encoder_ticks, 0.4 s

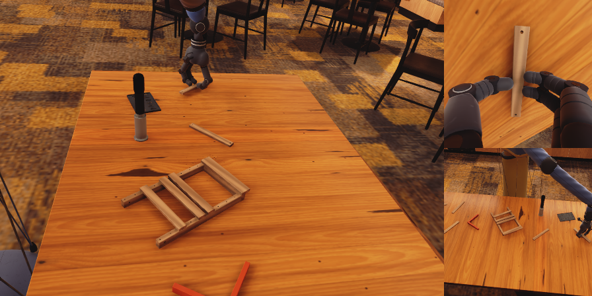R joints 81 5 -125 44 -57 17 46, 969 -74 18, 0 1 -100, -3 100 1, 16, tips 0 -20 158, 15 19 159, -15 19 159. Torso joints 854. Base. Camera -70 -999 708, 66 47 -58, 64 -76 10
2966,2100,627,2549,1402,2244,2568,16,0,-20,158,15,19,159,-15,19,159,854,0,0,2048

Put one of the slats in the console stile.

3034,2191,649,2730,1381,2195,2549,1,0,-14,155,15,14,158,-15,14,157,854,0,0,2048
